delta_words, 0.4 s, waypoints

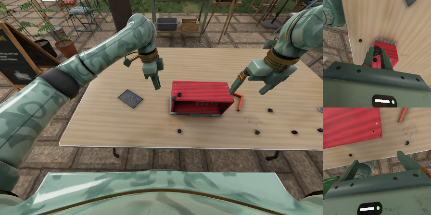R 331 314 279, 0 100 0, 100 0 0, 110. L -20 357 356, 20 97 -12, 6 11 99, 21. Base. Head 0 57. Camera 585, 0 84 54, 100 0 0

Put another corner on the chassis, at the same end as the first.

R right 0 L right 0 close 1 B515487500
